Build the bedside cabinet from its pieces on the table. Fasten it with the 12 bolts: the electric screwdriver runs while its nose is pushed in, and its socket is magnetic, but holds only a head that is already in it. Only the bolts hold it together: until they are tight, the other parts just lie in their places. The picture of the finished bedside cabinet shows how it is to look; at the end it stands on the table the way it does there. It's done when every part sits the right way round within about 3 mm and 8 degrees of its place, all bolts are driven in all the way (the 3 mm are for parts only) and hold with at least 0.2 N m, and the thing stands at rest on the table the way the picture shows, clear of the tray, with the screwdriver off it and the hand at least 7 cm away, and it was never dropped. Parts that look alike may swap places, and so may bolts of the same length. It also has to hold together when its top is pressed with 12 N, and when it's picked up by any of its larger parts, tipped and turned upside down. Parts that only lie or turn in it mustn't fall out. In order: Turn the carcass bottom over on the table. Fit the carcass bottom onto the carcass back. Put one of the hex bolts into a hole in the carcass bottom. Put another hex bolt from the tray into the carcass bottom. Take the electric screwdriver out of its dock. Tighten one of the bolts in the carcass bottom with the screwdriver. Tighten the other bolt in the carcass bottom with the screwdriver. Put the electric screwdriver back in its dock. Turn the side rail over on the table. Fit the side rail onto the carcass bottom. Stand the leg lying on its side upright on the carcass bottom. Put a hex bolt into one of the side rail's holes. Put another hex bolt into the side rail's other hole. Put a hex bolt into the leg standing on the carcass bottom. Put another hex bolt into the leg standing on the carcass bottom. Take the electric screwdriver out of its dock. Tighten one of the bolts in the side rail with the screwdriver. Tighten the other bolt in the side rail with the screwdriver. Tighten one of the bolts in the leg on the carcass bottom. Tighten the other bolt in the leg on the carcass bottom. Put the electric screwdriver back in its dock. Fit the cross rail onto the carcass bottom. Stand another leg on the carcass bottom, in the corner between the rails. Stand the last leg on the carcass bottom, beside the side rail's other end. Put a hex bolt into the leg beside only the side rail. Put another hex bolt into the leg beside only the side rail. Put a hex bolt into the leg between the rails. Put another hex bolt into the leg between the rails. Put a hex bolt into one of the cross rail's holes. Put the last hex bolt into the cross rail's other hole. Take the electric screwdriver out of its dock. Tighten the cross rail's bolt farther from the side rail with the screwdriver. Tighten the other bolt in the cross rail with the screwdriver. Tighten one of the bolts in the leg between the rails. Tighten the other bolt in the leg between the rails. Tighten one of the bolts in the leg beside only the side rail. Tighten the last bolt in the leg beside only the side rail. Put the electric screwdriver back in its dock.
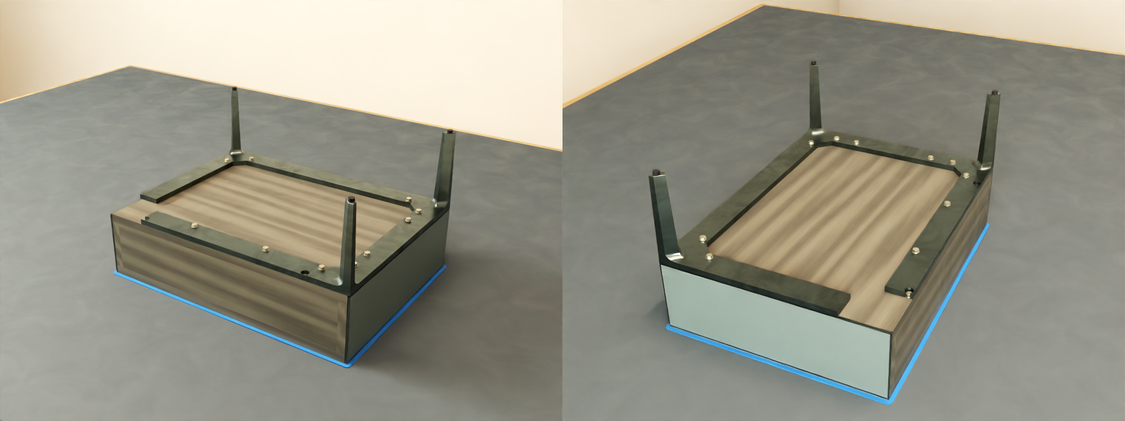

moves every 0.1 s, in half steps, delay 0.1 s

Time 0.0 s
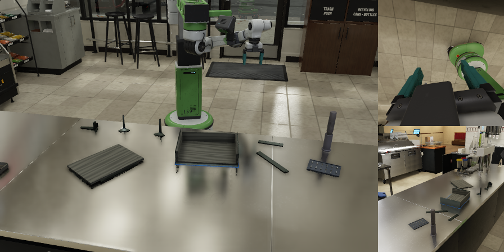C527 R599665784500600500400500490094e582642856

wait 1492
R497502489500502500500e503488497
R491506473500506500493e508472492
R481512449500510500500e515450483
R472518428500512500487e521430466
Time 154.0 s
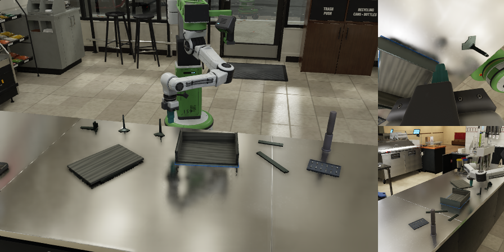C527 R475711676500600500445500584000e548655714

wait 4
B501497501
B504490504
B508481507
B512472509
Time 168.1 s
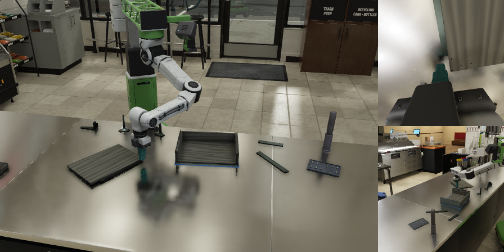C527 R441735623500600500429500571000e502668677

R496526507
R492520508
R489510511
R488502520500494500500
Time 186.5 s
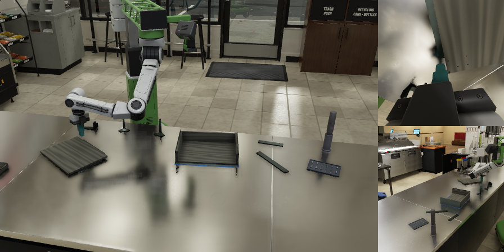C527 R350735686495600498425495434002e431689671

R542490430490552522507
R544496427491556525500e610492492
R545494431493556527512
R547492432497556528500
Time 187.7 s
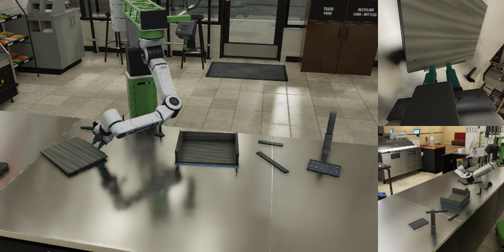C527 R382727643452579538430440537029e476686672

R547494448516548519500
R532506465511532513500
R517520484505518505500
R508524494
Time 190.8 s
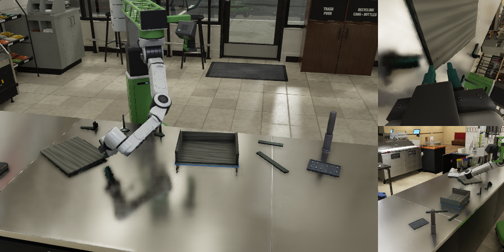C527 R392731633459569560451428549030e463680665

Re509472488
R500498500e509470488
Re508470488
Re508468488
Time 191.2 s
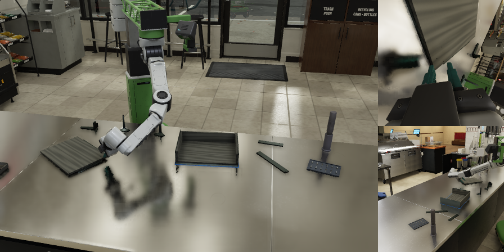C527 R392731633459569560451428549030e465674663

Re505468489
Re503474490
hold
hold
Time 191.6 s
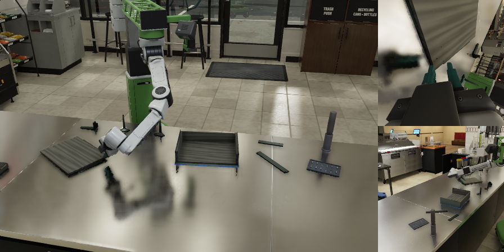C527 R392731633459569559451428549030e466668660

hold
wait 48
R500500500
R499512502497502503500
R497524505494504509500
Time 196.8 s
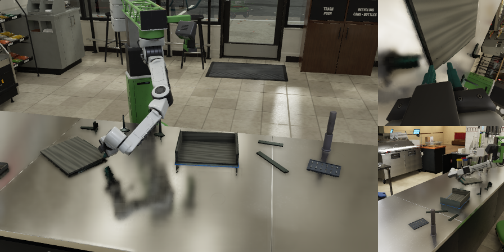C527 R392731633459569559451428549030e466667660

R497528505491504510500
R499524504492502506500
R501518502497502503500
R501516502
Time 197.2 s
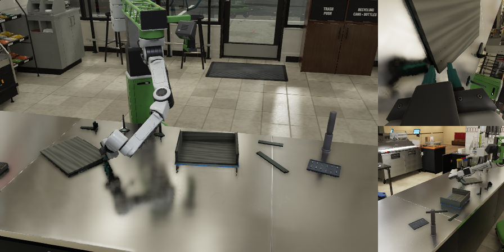C527 R391736634456570557456428554030e468671662

hold
hold
R499508502
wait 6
R499506502
R497506505
R494504507
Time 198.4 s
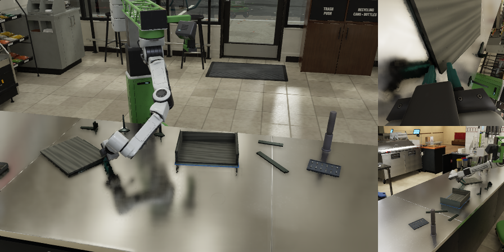C527 R391738634456569557458428554029e467672662

R494504509
R493504511503500503500
R494502509507500506500
R494500507512500509500
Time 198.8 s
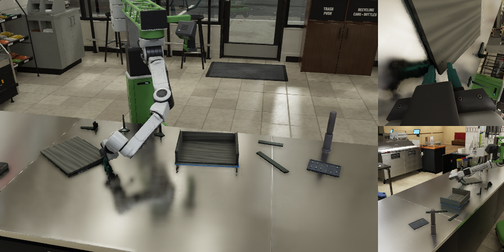C527 R391737635455569557458427554030e467672662

R492498506513500512500
R492496508515500512500
R492492508517500513500
R492486508514500516500e484512504
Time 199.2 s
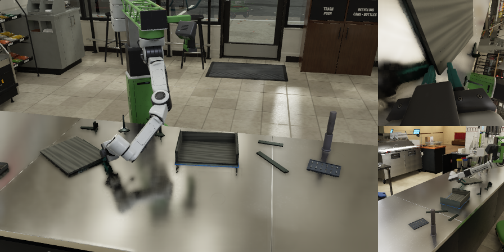C527 R390737635451560563463420547031e464676663

R492480506512498518500
R495478505509498519500
R494478507505496520500
R492476506498494522500
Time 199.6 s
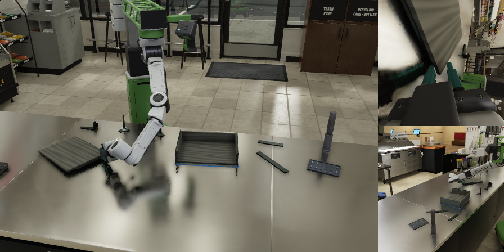C527 R389734637444548568473412539031e462679665

R492478508496492524500
R491478510496488522500
R491478510495480519500
R492478508493476517500e565524536
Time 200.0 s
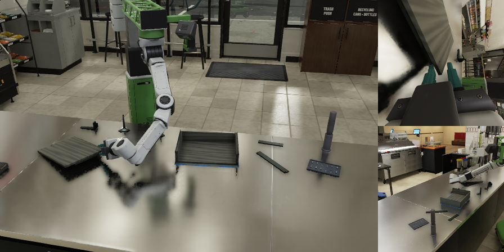C527 R387729639433539563485410540031e470683669

R491476510491476516500
R491474510493476517500
R491476510493474517500
R492480508494472515500
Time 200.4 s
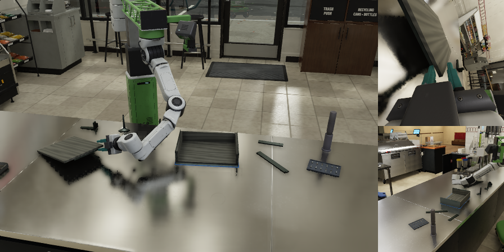C527 R385724640418533547489410543030e483689677

R490480508496472514500
R488482507499472512500
R486482507497470512500e525534554
R486482507497470512500
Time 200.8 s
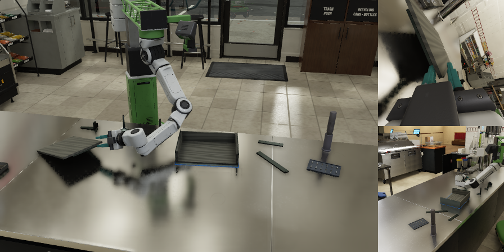C527 R383720642407526527488411543030e490698689

R487482509497470512500
R487480509498472508495
R490478508501476502500
R490478508507480496487
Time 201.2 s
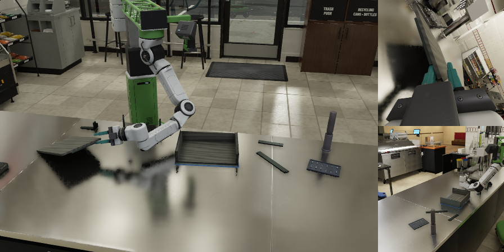C527 R380716643402519505484411542030e494704701

R490478508511486489500e533460478
R492480508512490487492
R492482508511494489500
R494488507508496494500
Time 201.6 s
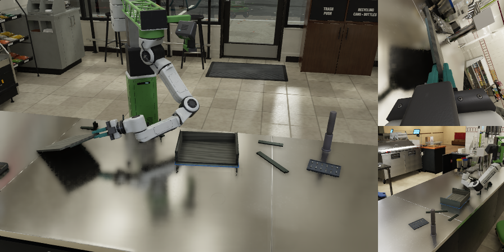C527 R378712645404526494474409533013e500698699

hold
hold
hold
R500498500500500500487
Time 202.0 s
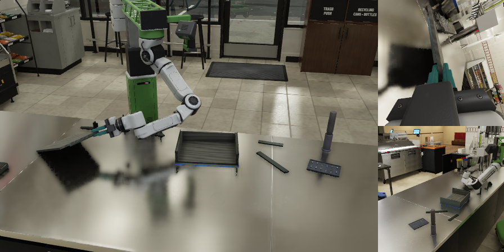C527 R377710646404529494471409529013e502694696

hold
hold
hold
hold
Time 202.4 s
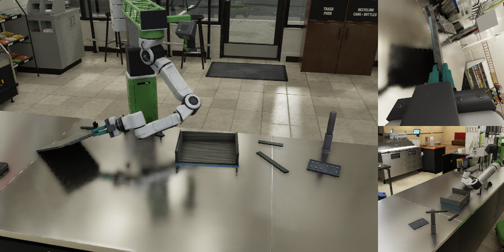C527 R377710646404529494471409529011e502694696

hold
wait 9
R498494501499502498500
R491480502496502493500
R482464504493504488500
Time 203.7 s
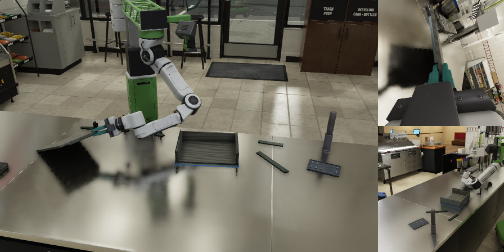C527 R377709646405530494469410530011e502693695

R472444503488506482500
R466432503485508479500e493360403
R460428504482510476500
R457430505482512476500
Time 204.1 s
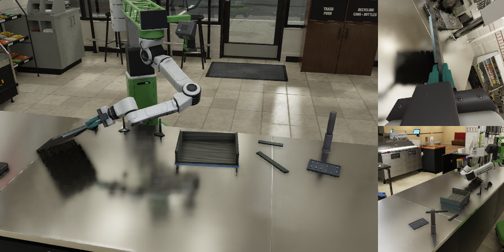C527 R371697646410543494458419540011e502671679

R453432506479514478500
R453434506479516478500
R448438507477518477500
R448442509475520477500
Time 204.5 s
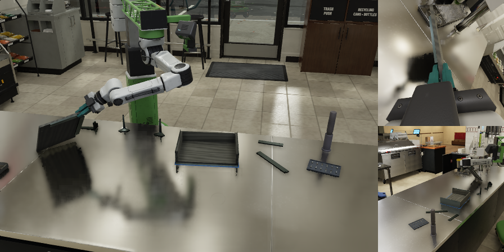C527 R361683647419559496450435557011e491640663

R444446508473524478500e421420477
R443448505472530480500
R445452506472534480500
R447456506472536482500e424464490
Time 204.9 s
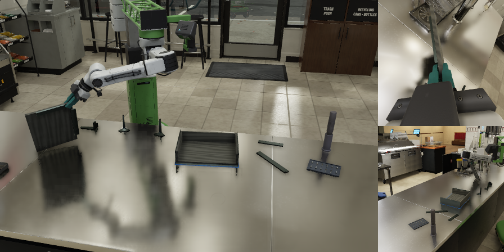C527 R348672649430571498455458578011e474622658

R450464507471540486500
R458472509472542488500
R467480508473542491500
R475486508472544495500e464504496
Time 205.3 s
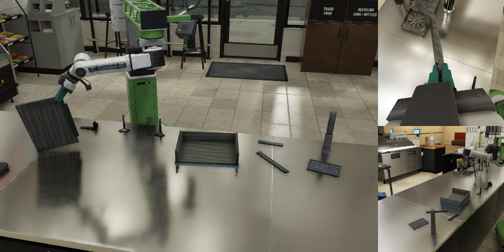C527 R338665650438579501478481596011e458617656

R484492506474546497500
R493496504473546499500
R501502504474546503500e499522496
R510506503476544506500
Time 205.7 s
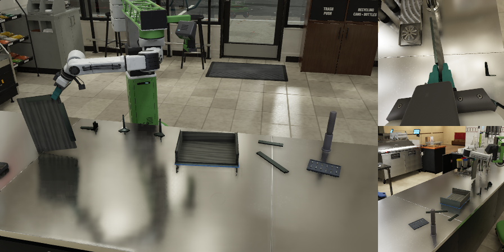C527 R335664652441581506513501599011e452620655

R518510503475544508500
R527514501472544511500
R535520499471544515500e546546500
R542526497473542517500
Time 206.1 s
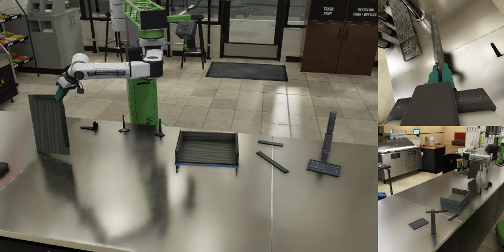C527 R340666652439578512545522587011e457628654

R548534498472538519500
R552542498473534522500
R552550498475532524500e572590524
R555554496475528524500
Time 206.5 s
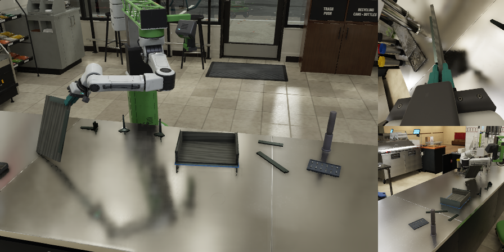C527 R351674652430570516561546564011e470643656

R555558496477524525500
R553558496477520523500e559594551
R552560499479516523500
R549562501483516524500
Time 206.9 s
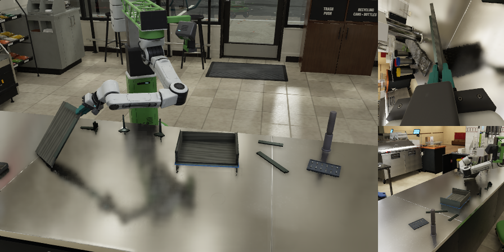C527 R363686651420558517559568543011e485666665

R548564500485514525500e532602575
R544566499485512525500
R538566498485510525500
R532564498487506524500e499578574
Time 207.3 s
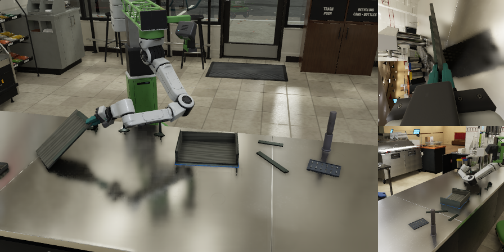C527 R373700651412543519547584528011e492688682

R525554499491504518500
R519542499492504512500
R513528499495502509500
R506518502499502504514
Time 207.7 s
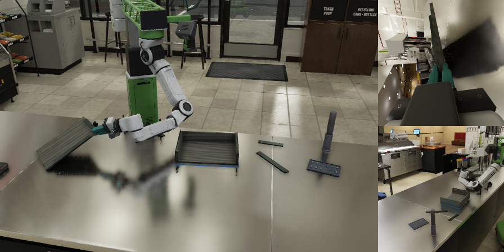C527 R378711650407532520535591521011e491703696

R502508501500500500511
hold
hold
hold
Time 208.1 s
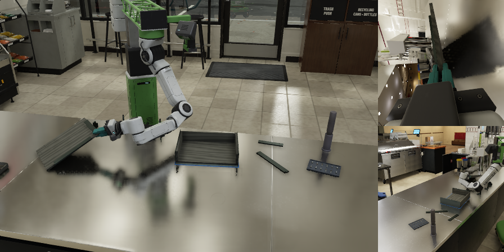C527 R379713650407530520534592521016e490705698

hold
R502502501496502499500
R502514501488504497500
R504524501483506495500e505494495
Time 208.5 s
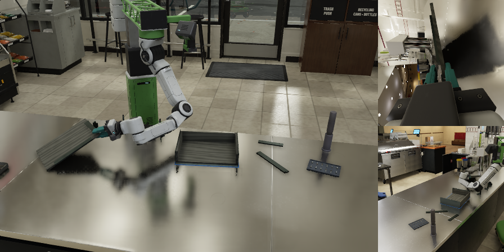C527 R379714650407532520535592518022e490705698

R503530503479508492500
R504534501477510492504
R504534501477510492500
R506532500479508492506
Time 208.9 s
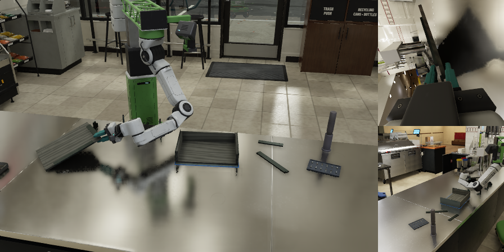C527 R380721650410539520541591502023e491704697

R504530499486504492500
R505528497490502491505
R504526499494502490500
R504526499496500491500e505490491
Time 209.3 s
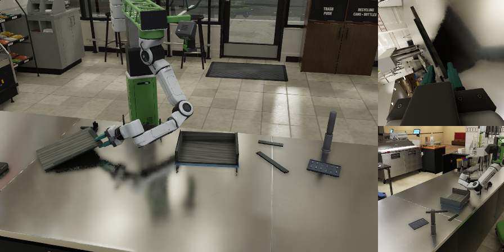C527 R381727650414547518546588491032e491704697

R504526501496500491500
R504524501497500489506
R506520502497500487500
R506516500498500485504
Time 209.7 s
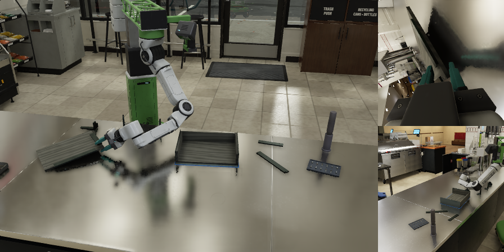C527 R382733650418554517553584489038e491702695

R504510499496500482500
R504504499495500480504
R504502499496500478500
R507504498496500478505
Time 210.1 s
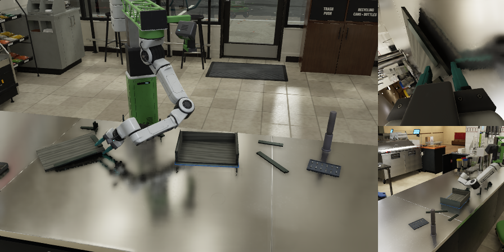C527 R383736650426565516564576487047e493697691

R504502499496500478500
R506506500496500478505e498456462
R502504501496500478500
R502506501494500476506
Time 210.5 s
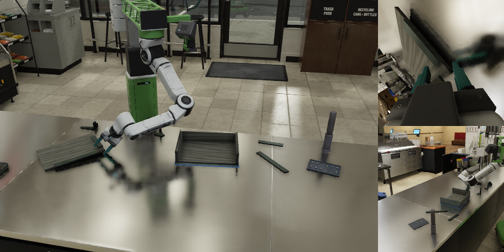C527 R383736650437576514575565484055e493689683

R500506500494500476500
R500508500496500478504
R502506499496500482500
R507506498497500487500
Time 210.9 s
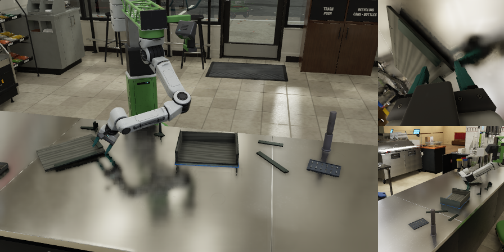C527 R383737650450586511584551482063e489681675

R511504497498500491500
R511502497
R509502498
hold
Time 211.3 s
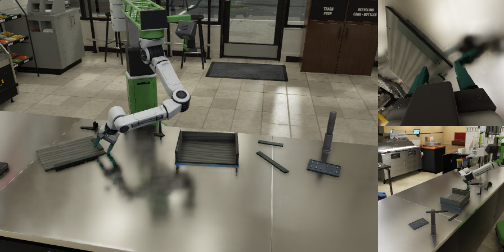C527 R385737650454588510586547482064e488678673

hold
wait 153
R500496500
R500482500
R499460502500500500500
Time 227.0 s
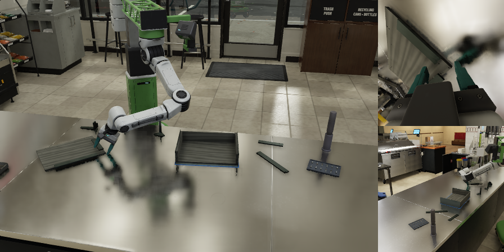C527 R385737650455589510587547482064e489678673

R501438502500500494500
R503420503497500487500e495434465
R504408501496500482500
R508402502497500481500
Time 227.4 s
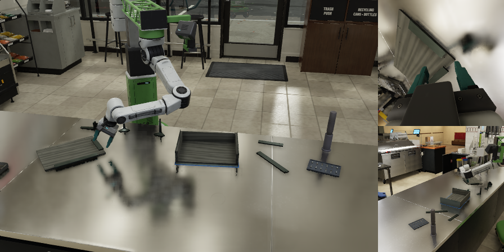C527 R385724650459591509589542481064e489669669

R506400500495500480500e476408465
R505400497496500478500
R502404499496500478500
R502406499497502479500e464414478
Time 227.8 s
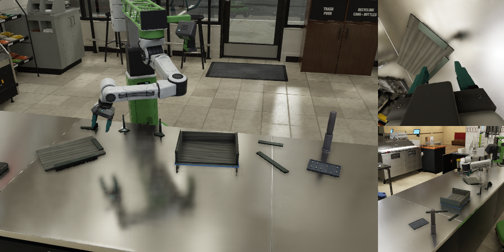C527 R387703650473596505594528481064e484650661

R506404500497502479500
R508402500495500480500
R507408498495500482500e468420496
R503424497496500482500
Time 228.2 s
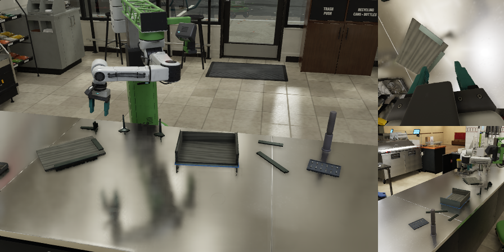C527 R388682649488599502597512479064e477632658

R501444498497500487500
R500464500498500491500
R501476498500500494500
R501486498
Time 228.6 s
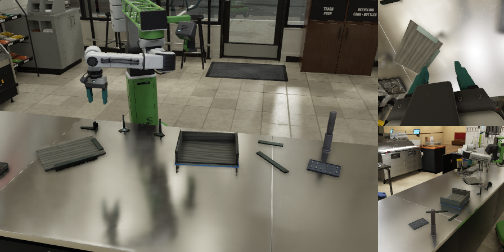C527 R388669649498600500598502479064e471621657

R500492500
hold
R500500500
hold
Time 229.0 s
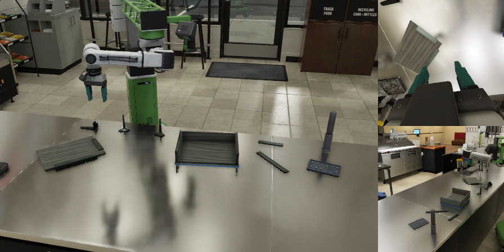C527 R388667649500600500598500479064e470619657

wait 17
R498500499
R488498492495494503500
R469496477488486507500
R448492461482478514500e473512491
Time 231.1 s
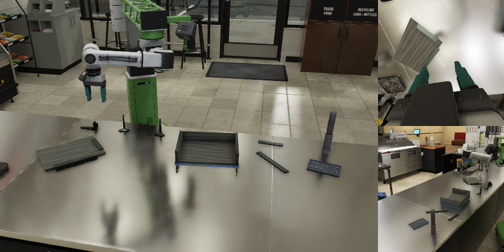C527 R387667647498600498598501482064e470619657

R427488449477468523500e462526488
R409482438473458532500e454530488
R395472428471452538500e445532487
R390462425473448545500e439534490
